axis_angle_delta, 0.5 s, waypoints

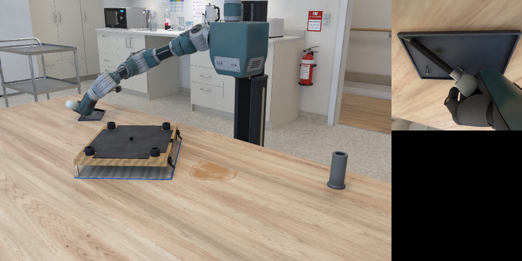R 541 -488 51, 17 -98 -5, 22 9 -97, 0, tips 35 64 103, 20 38 67, 6 36 67, -9 33 63, -22 32 60. Base. Camera 1320 997 472, -68 -66 -32, -69 72 -1

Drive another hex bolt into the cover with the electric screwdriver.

position: -0.9 0.2 1.9; rotation: -0.89 -0.31 -0.35 19.4; thumb: -0.1 0.1 0.0; index: 0.1 0.9 -0.9; middle: 0.0 0.8 -0.6; ring: -0.1 0.9 -0.7; little: 0.1 0.8 -1.2
base: 0.0 0.0 0.0
